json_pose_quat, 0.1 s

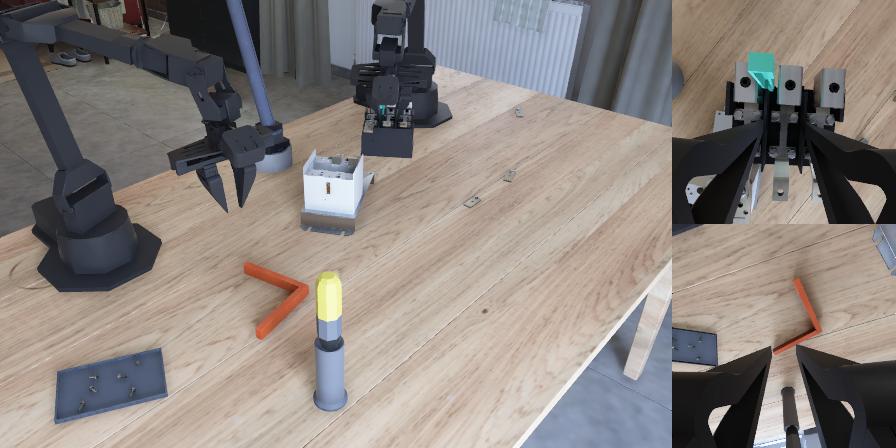R 350 -366 189, 10 3 -99, 23 97 5, 22. L 269 101 173, -16 23 -96, 82 58 1, 36. Camera 1019 -832 664, -59 60 -54, 72 69 -1
{"right": {"position": [0.350, -0.366, 0.189], "rotation": [0.050, 0.117, 0.992, 0.019], "gripper": 0.022}, "left": {"position": [0.269, 0.101, 0.173], "rotation": [0.123, -0.454, -0.880, -0.066], "gripper": 0.036}}

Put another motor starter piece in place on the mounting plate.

{"right": {"rotation": [0.049, 0.117, 0.992, 0.018]}, "left": {"position": [0.245, 0.074, 0.167], "rotation": [0.121, -0.469, -0.872, -0.068], "gripper": 0.026}}
